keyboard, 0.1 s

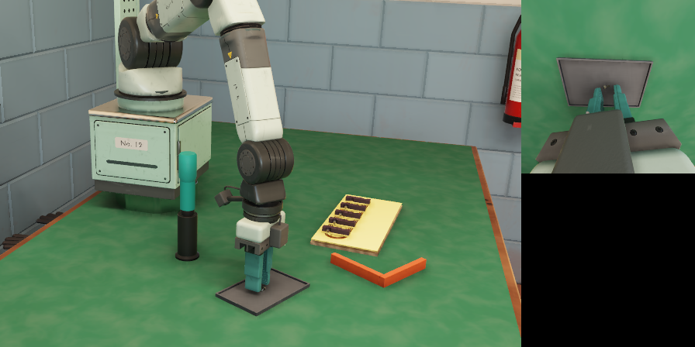R 16 530 1032, -2 100 1, -47 0 -88, 22. Camera 552, 1 31 95, 100 -4 0

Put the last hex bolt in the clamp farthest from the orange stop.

> d1 r2 s1 i1 q5 j3
